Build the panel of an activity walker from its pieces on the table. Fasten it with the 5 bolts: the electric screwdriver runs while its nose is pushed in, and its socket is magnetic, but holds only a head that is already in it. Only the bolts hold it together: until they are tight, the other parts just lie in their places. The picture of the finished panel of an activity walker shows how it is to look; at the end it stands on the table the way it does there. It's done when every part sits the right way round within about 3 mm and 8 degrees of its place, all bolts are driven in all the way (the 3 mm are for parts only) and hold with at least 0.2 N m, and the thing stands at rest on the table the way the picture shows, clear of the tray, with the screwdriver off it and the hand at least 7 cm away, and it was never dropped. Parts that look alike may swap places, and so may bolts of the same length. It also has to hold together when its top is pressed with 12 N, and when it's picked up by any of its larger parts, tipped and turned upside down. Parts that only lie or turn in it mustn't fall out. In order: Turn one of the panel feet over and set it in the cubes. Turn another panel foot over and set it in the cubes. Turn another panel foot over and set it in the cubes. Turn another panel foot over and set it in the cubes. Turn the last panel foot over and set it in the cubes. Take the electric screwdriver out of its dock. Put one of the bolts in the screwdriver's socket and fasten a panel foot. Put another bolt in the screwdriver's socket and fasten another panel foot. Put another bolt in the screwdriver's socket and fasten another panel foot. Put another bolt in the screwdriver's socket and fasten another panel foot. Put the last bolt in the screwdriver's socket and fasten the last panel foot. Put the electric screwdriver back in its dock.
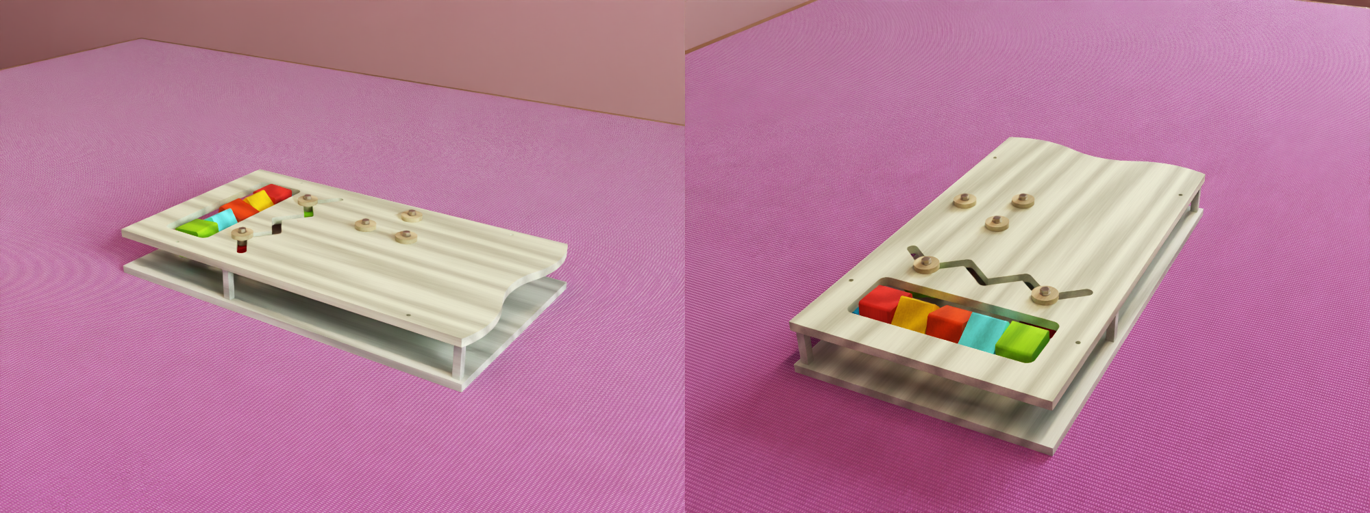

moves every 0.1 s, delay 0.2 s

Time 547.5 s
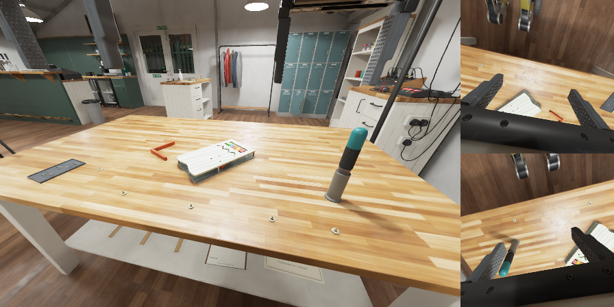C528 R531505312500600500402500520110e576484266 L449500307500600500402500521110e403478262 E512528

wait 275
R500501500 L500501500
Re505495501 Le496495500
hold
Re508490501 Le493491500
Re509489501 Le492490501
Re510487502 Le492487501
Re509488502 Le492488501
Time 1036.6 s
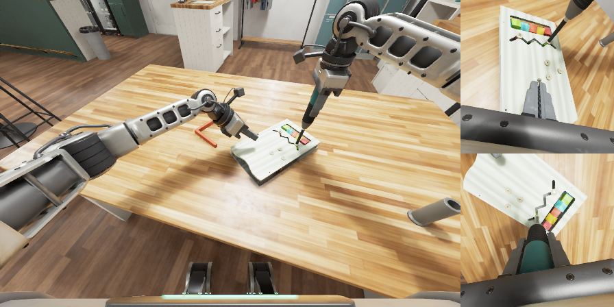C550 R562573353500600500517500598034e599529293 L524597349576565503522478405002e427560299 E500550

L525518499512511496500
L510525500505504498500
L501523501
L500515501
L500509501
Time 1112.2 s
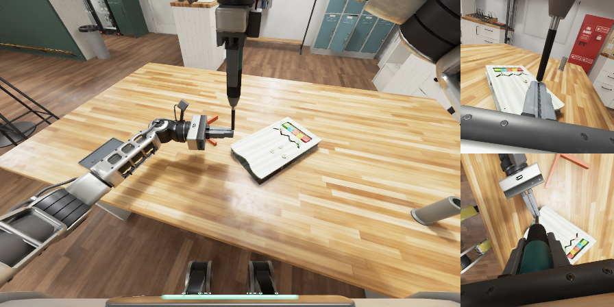C550 R501543341500600500517500598034e561507304 L501583341600504500500500400002e412580278 E500550

hold
L501497500
L500500500
hold
R500502499
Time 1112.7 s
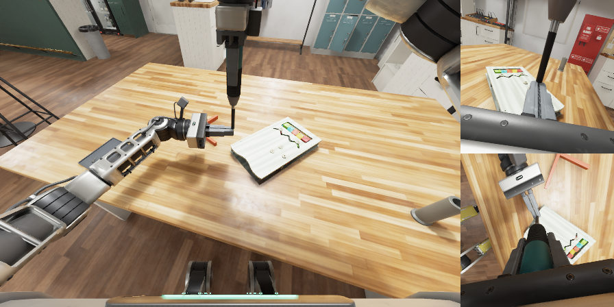C550 R501543341500600501517499598034e561506304 L501582341600505500500500400002e411580278 E500550

hold
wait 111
L500499500500500499514
L500499500500500499508
hold
hold
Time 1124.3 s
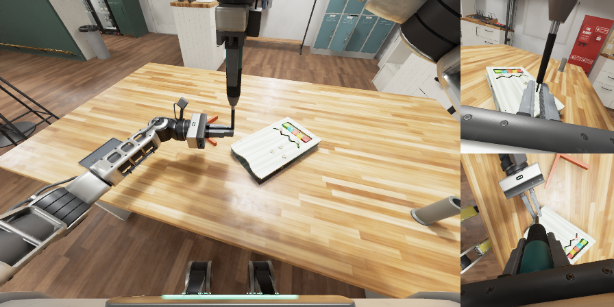C550 R501543341500600501517499598034e561507304 L501581341600503500500500400012e412580278 E500550

R500499499 L500503500
L498507500
L491508500
L479506500
R502499500 L466503499502502503500
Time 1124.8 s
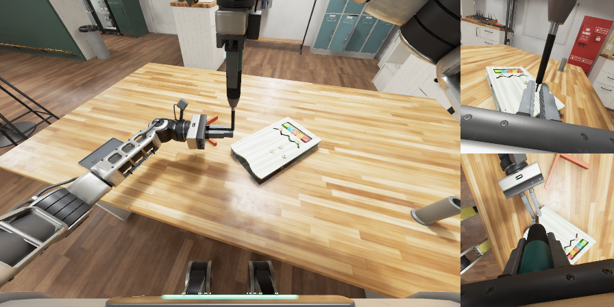C550 R501544340500600501517499599034e561507304 L500583341600503500500500400010e412580277 E500550

R507502500 L454505498505506508500
R515505501 L449506498509509512504
R526509502 L448505496512512515500
R533511502 L446505493513514518497
R536512502 L443506493513514519500
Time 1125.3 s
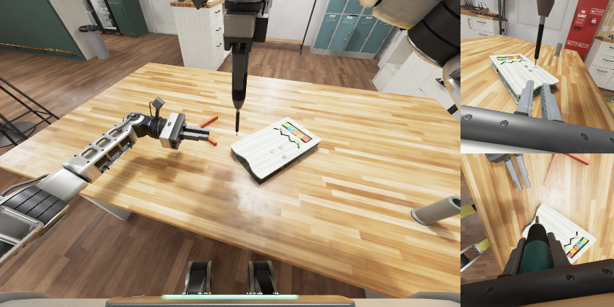C550 R507546341500600500517500599034e567509304 L476586340597520490487511401014e401573277 E500550

R536513501 L442508495513514519500
R536516500 L443509497513514518500
R535516500 L444508498513515518500
R534515501 L444507499513515519500
R530514501 L444507499514514519505
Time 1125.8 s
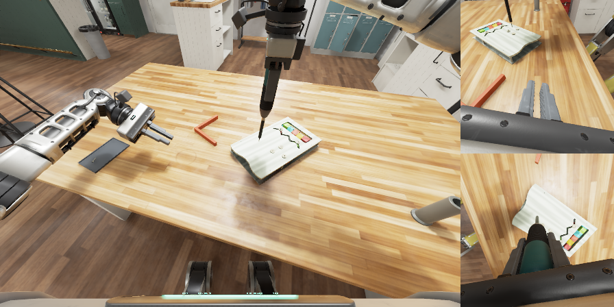C550 R526554342500600501517500598034e584514300 L446590338580554476457525413011e393560279 E500550

R521514500e516505492 L445507498514514519500
R512512499 L444507499513514519500
R505509499 L443506500513514519497
R502507500 L443505500513514519500
R500503500 L443505500513514518500
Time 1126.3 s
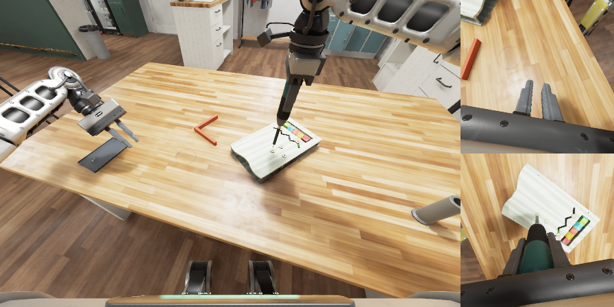C550 R536561342500600500517500598034e592517296 L419592337553581475431525432013e389552279 E500550

L442505500513514518500
L442504499514514519500
L444506500513513518500
L449510501512512516504
R500499500 L459516502509510513500
